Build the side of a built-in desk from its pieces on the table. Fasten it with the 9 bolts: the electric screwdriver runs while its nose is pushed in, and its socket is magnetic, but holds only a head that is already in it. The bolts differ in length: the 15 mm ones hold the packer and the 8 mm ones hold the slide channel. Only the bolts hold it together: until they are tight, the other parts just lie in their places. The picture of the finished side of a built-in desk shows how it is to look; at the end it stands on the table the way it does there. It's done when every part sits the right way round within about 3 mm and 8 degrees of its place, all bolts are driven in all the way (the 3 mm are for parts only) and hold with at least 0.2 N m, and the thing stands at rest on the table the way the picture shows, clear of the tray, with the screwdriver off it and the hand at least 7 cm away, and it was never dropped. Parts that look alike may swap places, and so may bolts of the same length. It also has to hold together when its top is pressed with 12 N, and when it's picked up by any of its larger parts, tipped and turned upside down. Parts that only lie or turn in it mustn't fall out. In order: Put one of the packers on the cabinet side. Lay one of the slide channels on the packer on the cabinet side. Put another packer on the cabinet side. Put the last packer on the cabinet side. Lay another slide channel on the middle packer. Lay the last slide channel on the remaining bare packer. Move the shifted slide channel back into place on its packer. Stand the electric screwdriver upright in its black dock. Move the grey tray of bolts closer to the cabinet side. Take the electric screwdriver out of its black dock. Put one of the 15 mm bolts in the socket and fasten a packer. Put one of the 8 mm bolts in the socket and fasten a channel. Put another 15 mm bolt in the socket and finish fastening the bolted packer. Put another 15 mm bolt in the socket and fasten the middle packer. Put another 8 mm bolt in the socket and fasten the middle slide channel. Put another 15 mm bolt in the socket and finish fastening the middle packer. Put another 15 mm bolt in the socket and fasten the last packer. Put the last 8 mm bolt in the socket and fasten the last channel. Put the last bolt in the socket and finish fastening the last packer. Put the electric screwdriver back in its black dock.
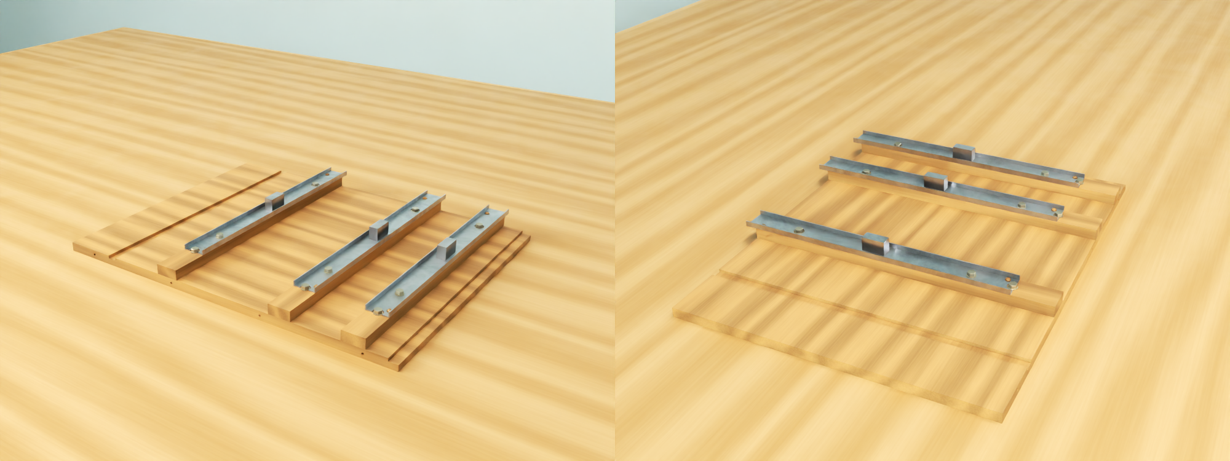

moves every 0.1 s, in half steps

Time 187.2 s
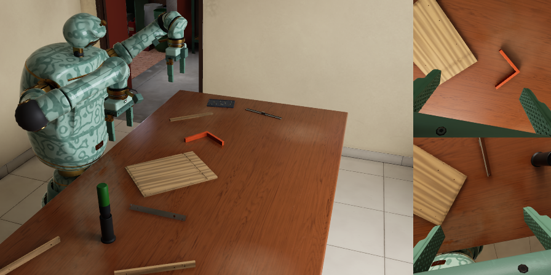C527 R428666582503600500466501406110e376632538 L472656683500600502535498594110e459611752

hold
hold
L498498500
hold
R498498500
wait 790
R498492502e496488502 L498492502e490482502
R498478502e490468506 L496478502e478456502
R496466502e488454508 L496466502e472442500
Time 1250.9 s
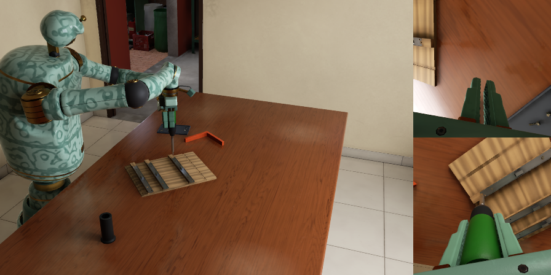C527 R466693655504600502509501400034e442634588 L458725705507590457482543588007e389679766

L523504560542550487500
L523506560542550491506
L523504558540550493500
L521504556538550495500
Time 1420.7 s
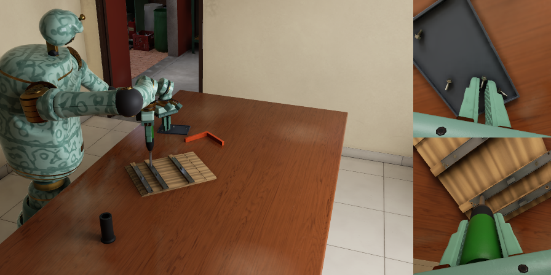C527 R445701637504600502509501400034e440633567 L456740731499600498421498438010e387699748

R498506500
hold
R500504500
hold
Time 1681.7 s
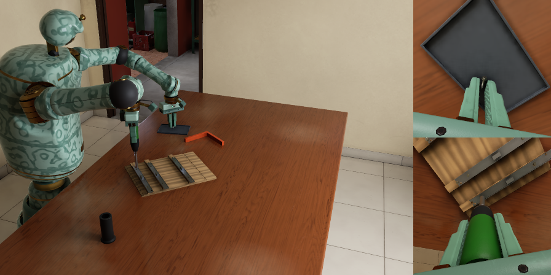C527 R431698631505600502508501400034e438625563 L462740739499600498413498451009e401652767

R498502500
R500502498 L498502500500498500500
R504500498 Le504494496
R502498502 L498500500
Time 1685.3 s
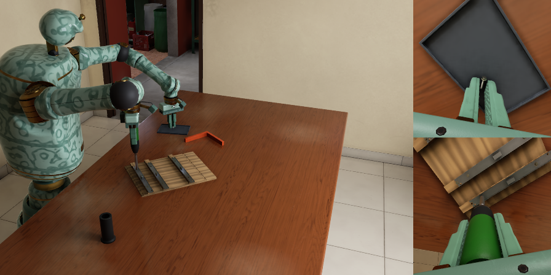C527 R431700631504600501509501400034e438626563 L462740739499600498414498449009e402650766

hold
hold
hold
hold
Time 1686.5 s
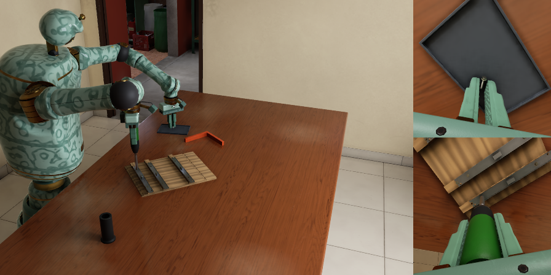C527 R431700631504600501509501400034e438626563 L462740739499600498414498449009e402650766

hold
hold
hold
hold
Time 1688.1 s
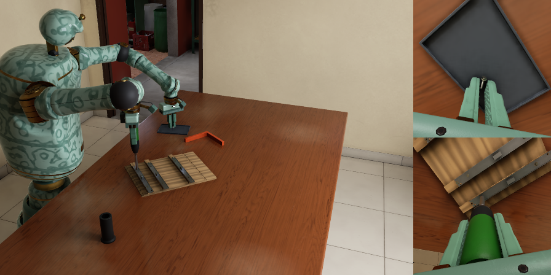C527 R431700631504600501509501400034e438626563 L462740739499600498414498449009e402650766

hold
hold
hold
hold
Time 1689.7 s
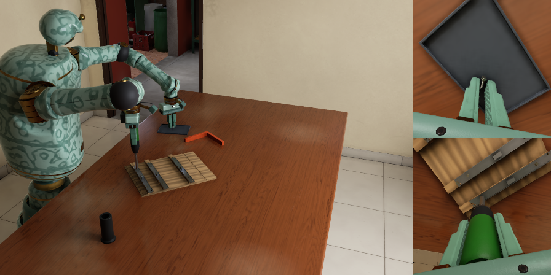C527 R431701631504600501509501400034e438626563 L462740739499600498414498449009e402650766

R500504500
hold
R500506500
hold
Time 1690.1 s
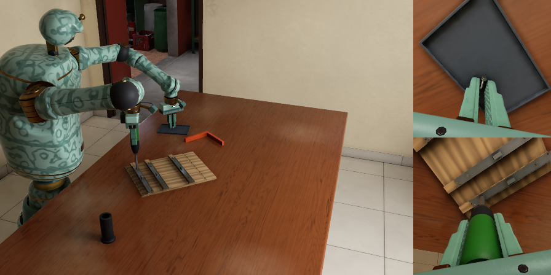C527 R431701631504600501509501400034e438626563 L462740739499600498414498449009e402650766

R500504500
hold
hold
hold
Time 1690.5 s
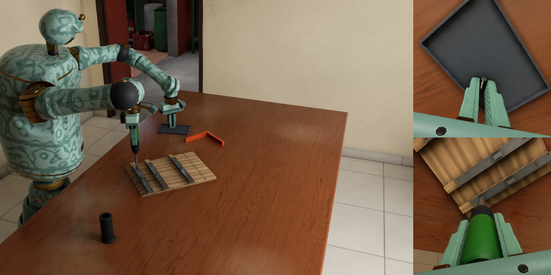C527 R431701631504600501509501400034e438626563 L462740739499600498414498449009e402650766

R500506500
hold
hold
hold
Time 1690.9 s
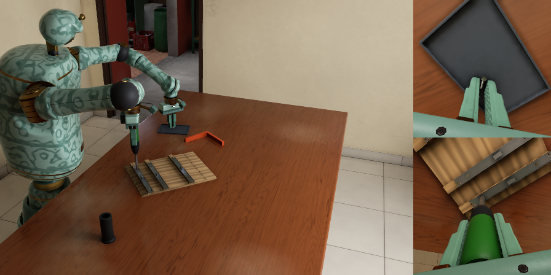C527 R431701631504600501509501400034e438626563 L461740739499600498414498449009e402650766

hold
hold
hold
R500506500
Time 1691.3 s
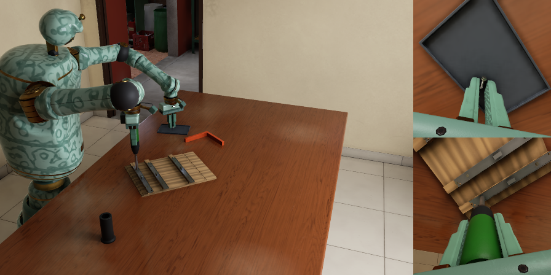C527 R431701631504600501509501400034e438626563 L461740739499600498414498449009e402650766

hold
L500500500
hold
hold
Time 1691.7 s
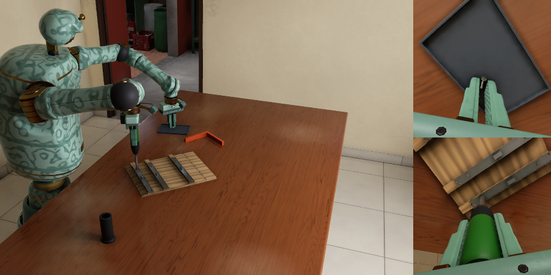C527 R431702631504600501509501400034e438627563 L462740739499600498414498449009e402650766

hold
hold
R500506500
hold
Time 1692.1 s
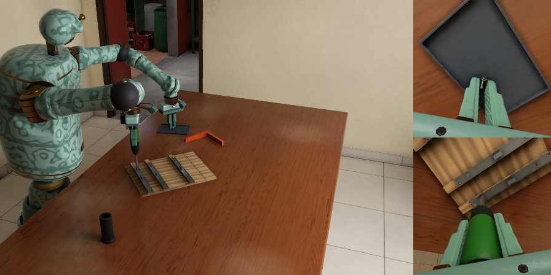C527 R431702631504600501509501400034e438627564 L461740739499600498414498449009e402650766

R500504500
R500504500502502500500
hold
hold
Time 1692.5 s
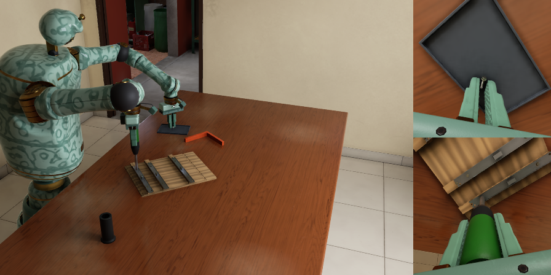C527 R431702631504600502509501400034e438627563 L461740739499600498414498449009e402650766

R500502500
R500498500
R500496500
R500502500
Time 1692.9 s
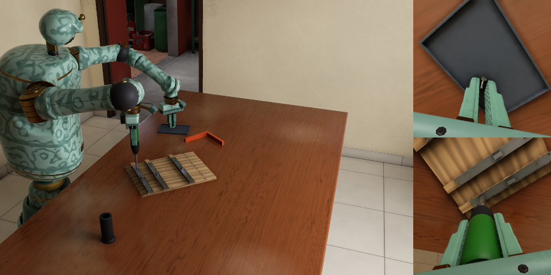C527 R431701631504600502509501400034e438626563 L462740739499600498414498449009e402650766

R500506500
R500508500
R500508500
hold
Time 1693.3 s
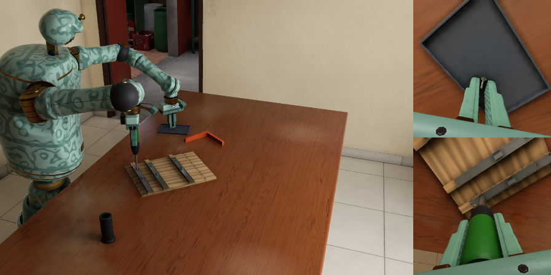C527 R431702631504600502510501401034e438627563 L462740739499600498414498449009e402650766

R500506500
hold
hold
Re483408540
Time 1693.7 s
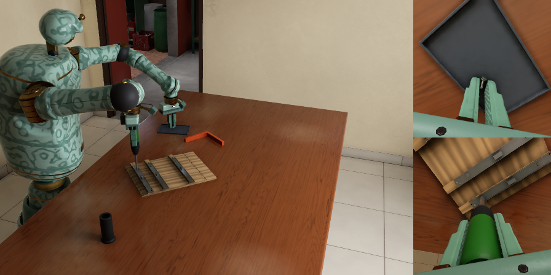C527 R431702631504600502509501400034e438627563 L462740739499600498414498449009e402650766

Le502500500
hold
hold
hold
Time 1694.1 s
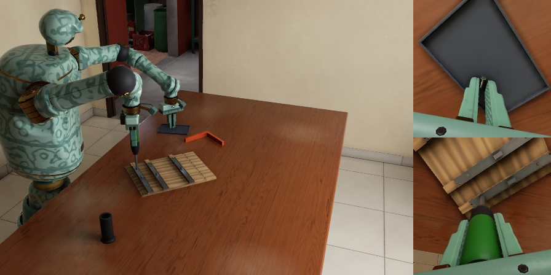C527 R431702631504600502509501400034e436616567 L461740739499600498414498449010e402650766

hold
hold
hold
hold
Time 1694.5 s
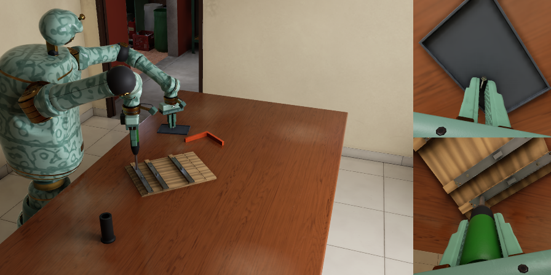C527 R431702631504600502509501400034e436616567 L461740739499600498414498449009e402650766

R500504500
hold
hold
hold
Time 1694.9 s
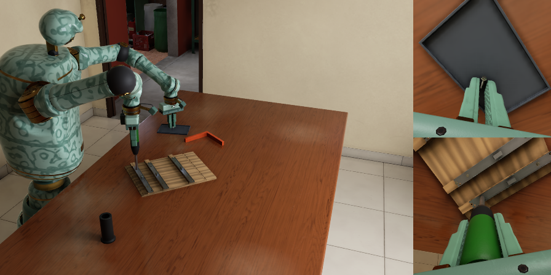C527 R431702631504600502509501400034e436616567 L461740739499600498414498449009e402650766

hold
hold
hold
hold
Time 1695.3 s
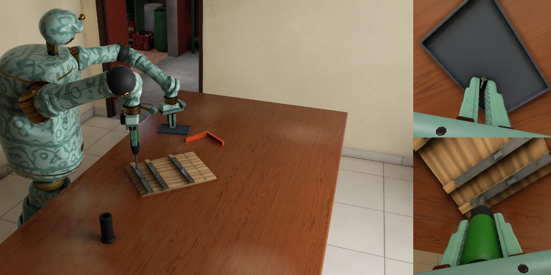C527 R431702631504600502509501400034e436616567 L461740739499600498414498449009e402650766

hold
hold
hold
hold
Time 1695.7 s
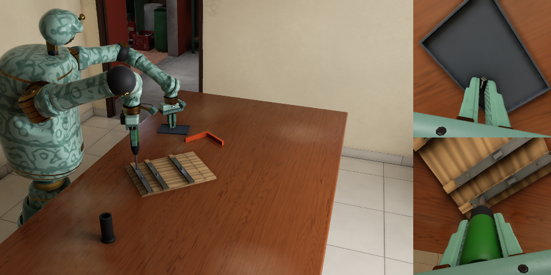C527 R431702631504600502509501400034e436616567 L461740739499600498414498449009e402650766

hold
hold
hold
hold
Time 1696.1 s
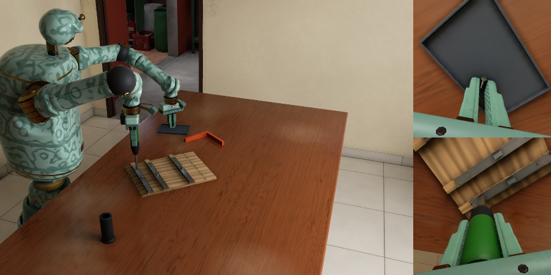C527 R431702631504600502509501400034e436616567 L461740739499600498414498449009e402650766

hold
hold
hold
hold
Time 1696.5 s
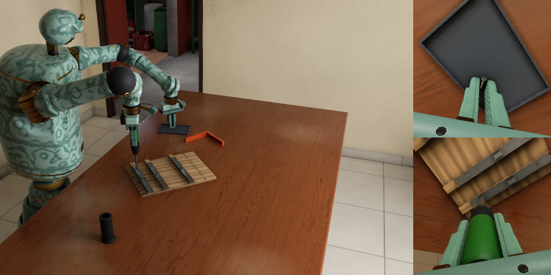C527 R431702631504600502509501400034e436616567 L461740739499600498414498449009e402650766

hold
hold
hold
hold
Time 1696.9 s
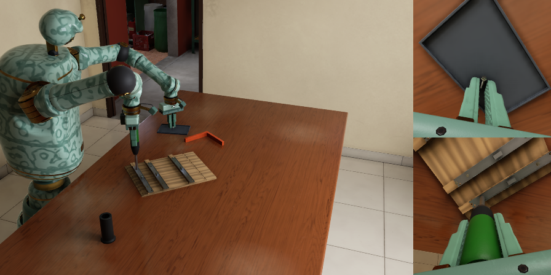C527 R431702631504600502509501400034e436616567 L461740739499600498414498449009e402650766

hold
hold
hold
hold
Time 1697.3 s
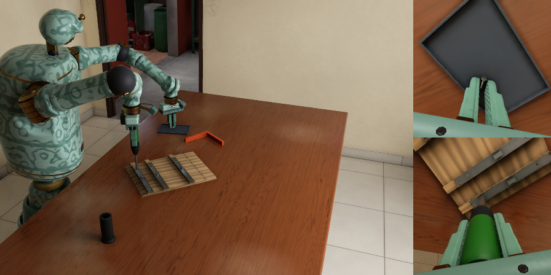C527 R431702631504600502509501400034e436616567 L461740739499600498414498449009e402650766

hold
hold
hold
hold
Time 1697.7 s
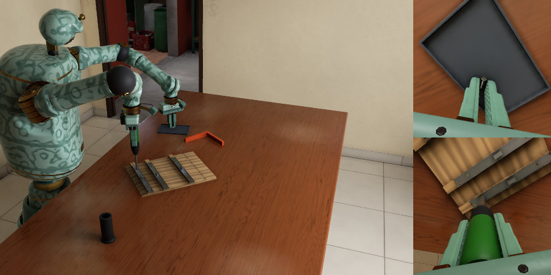C527 R431702631504600502509501400034e436616567 L461740739499600498414498449009e402650766

hold
hold
hold
hold
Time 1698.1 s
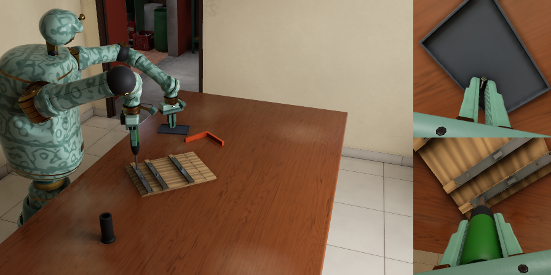C527 R431702631504600502509501400034e436616567 L461740739499600498414498449009e402650766

hold
hold
hold
hold
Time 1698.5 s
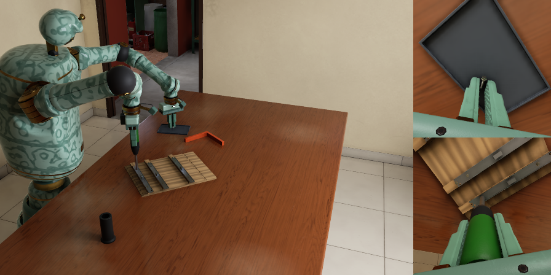C527 R431702631504600502509501400034e436616567 L461740739499600498414498449009e402650766

hold
hold
hold
hold
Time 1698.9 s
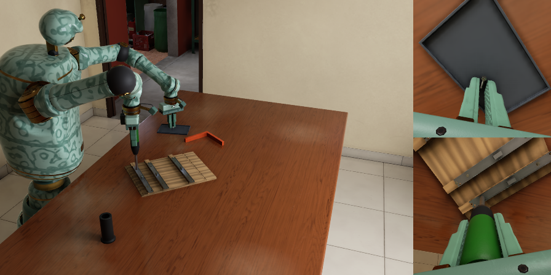C527 R431702631504600502509501400034e436616567 L461740739499600498414498449009e402650766

L500500500500500500490
R500500500
R500496500
R500496504496500500500
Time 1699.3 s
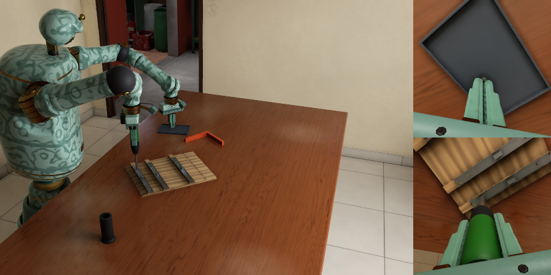C527 R431701631504600502509501400034e436615567 L462740739499600498414498449002e402650766

R502498510492500500500 L500498500
R502500516486500502500 L498486500e502484502
R502500520482500502500 L498468498e500468502
R504502524480500502500 L494450482492502498500
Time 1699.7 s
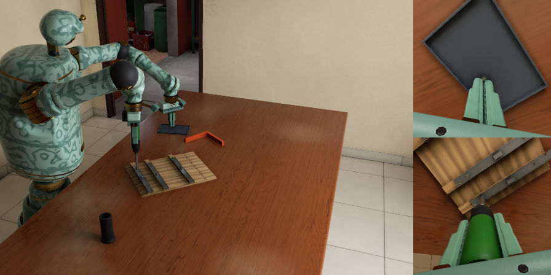C527 R431701634502600491509491401034e437614577 L462737739499600498414498449002e402647767

R504502526478500502500 L489442462482502494500
R504504528478500500500 L479458436470504490500
R504504528478498500500 L475474416460506485500
R502506526480498500500 L473484408456506483500
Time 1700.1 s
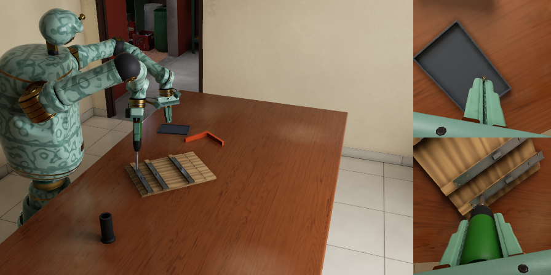C527 R432702640499596473509473404034e436613594 L458728726506597479412495453002e395645771

R502506524484498500500 L473486406454506481500
R502504518488500500500 L471486406454506481500e468518518
R502498514492500500500 L471486406454506481500
R502480510 L473486404454506479500
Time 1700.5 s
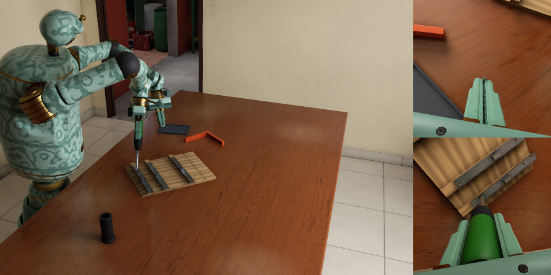C527 R433703644498592461510462408034e435615605 L452725705516584448409492459002e388649775

R502460506 L471484406454504479500
R500446510508500498500 L469482406456504479500
R502438520514500496500 L469482408456504479500
R504430532522500496500 L471482408456504477500
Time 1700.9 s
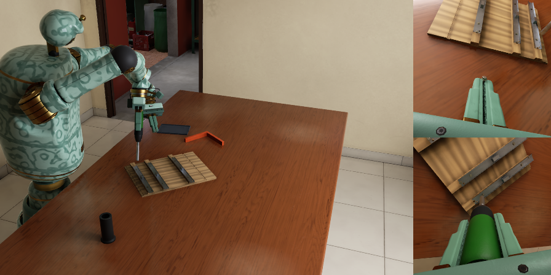C527 R433693647500594467509467406034e432609602 L447720684525561424407494464002e385656776

R505424540530500496500 L471484410456504477500
R505426542532500496500 L471484416458502479500
R505432540530500496500 L471484422460502479500
R504442534526500496500 L475486436466500482500
